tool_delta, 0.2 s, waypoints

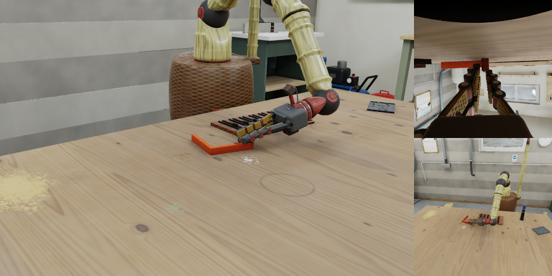R 111 355 1068, -87 28 -40, 42 1 -91, 10. Base. Camera 389, 0 32 95, 100 -2 0

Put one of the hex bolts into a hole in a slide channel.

R500499501
